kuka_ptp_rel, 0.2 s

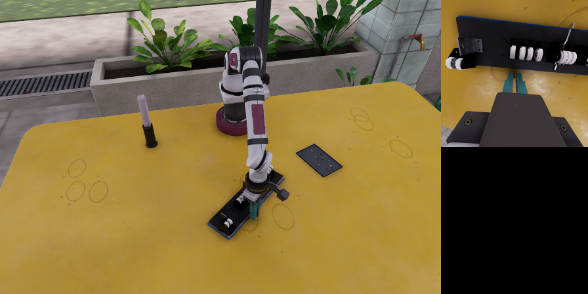R joints 5 55 78 -15 55 120, 487 -45 23, 0 0 -100, -65 76 1, 6. Camera 1053 -237 860, -73 11 -68, 18 98 -2

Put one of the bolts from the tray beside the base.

PTP_REL {A1 0.31, A2 0.50, A3 0.63, A4 0.41, A5 -1.36, A6 0.08}
GRIP(4.9)
